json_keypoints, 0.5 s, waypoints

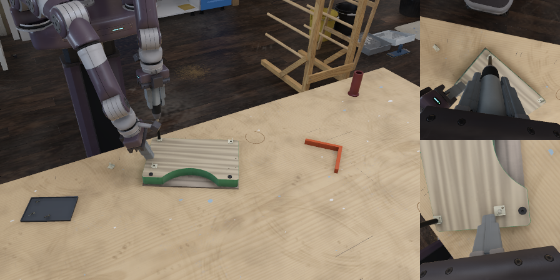R 544 13 79, 0 34 -94, 87 -47 -17, 0. L 441 89 201, 1 -1 -100, 0 100 -1, 32. Base. Camera 1493 -245 899, -70 36 -62, 46 89 -1
{"right": {"points": [543.7, -27.4, 191.4, 535.0, 17.9, 80.2, 552.4, 8.6, 76.9]}, "left": {"points": [440.0, 90.4, 321.0, 440.9, 115.0, 200.8, 441.1, 63.2, 201.3]}, "base": [0.0, 0.0, 0.000]}

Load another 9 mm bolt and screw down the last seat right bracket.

{"right": {"points": [543.8, -27.4, 191.5, 535.1, 17.9, 80.2, 552.5, 8.6, 76.9]}, "left": {"points": [439.5, 85.7, 320.1, 440.9, 106.6, 200.1, 441.0, 64.5, 200.2]}, "base": [0.1, 0.0, 0.000]}
